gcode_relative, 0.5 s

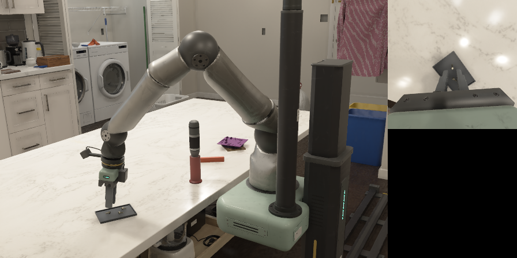R 426 329 45, 12 7 -99, 48 -88 0, 20. Base. Camera -466 1115 604, 56 -78 -28, -82 -58 -3

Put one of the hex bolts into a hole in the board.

G91 G1 X0.8 Y-0.4 Z-4.5 A-0.1 B0.0 C0.5 S19.9
